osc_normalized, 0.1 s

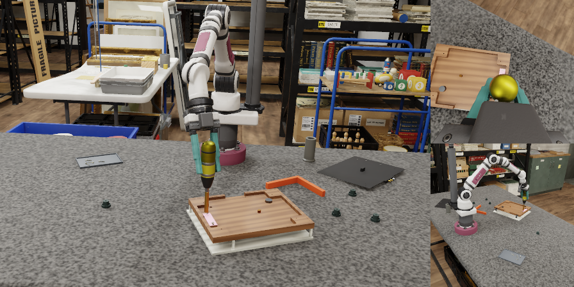R 540 -26 175, 41 18 -89, 41 -91 0, 37. Camera 1596 27 608, -94 -3 -33, -5 100 4

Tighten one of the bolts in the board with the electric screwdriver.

[-0.001, 0.002, 0.000, 0.006, -0.014, -0.106, 0.99]
